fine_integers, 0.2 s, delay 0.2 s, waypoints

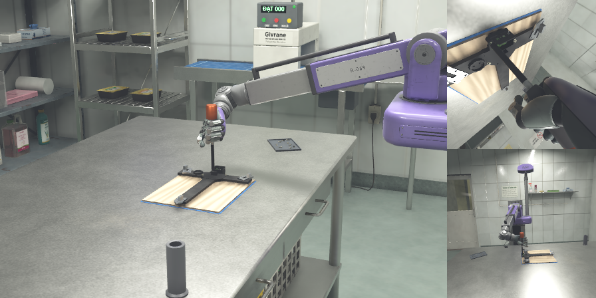R 719 110 141, 52 84 -14, -81 43 -39, 0, tips 36 65 102, 19 32 74, 5 28 74, -8 25 70, -21 27 69. Base. Camera -70 1789 652, 37 -89 -28, -92 -38 -1
71910,10966,14141,-11330,13063,4539,0,3608,6526,10224,1902,3169,7356,549,2850,7385,-826,2547,7007,-2061,2692,6931,0,0,0

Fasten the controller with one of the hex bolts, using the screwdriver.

71785,11007,13756,-11275,12902,4581,0,3390,6749,10085,1927,3051,7051,550,2826,7285,-911,2849,5409,-1737,2696,4930,27,-10,1
